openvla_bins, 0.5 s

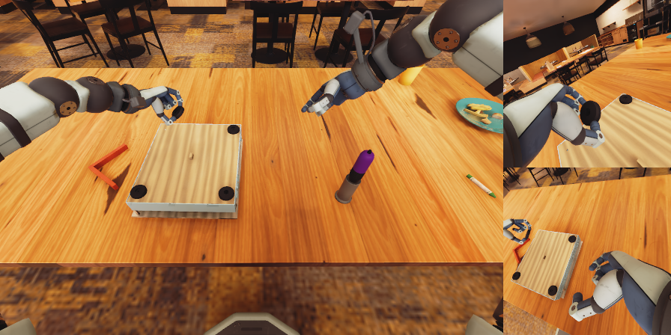R 109 -116 461, -77 62 17, 3 -24 97, 32, tips 12 9 91, 13 70 92, 5 37 62, -9 34 55. L -198 -148 607, 53 48 70, -22 87 -44, 23, tips 13 -15 91, 14 -63 91, 5 -37 53, -8 -36 47. Base. Head 0 50. Camera 553, 0 -64 -77

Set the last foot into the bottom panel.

168 138 124 171 143 71 100 128 128 128 128 128 128 128 128 128 128 128 128 83 128 175 114 68 166 24 128 128 128 128 128 128 128 128 128 128 128 128 128 128 128 128 128
